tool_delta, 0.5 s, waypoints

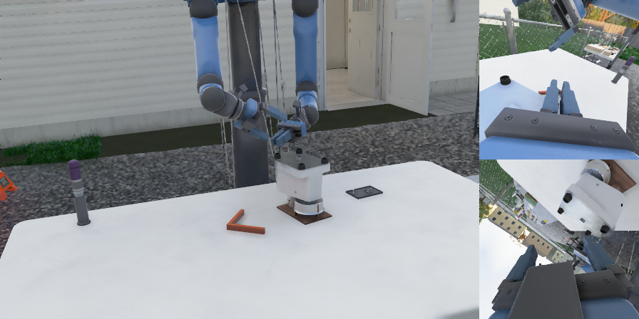R 87 388 1522, 83 50 25, -56 69 46, 94. L 101 470 1639, -61 20 -77, -78 0 62, 11. Base. Camera 1480, -2 31 95, 100 6 0

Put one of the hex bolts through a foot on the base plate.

R500500500 L494499500500500500490 B500500500
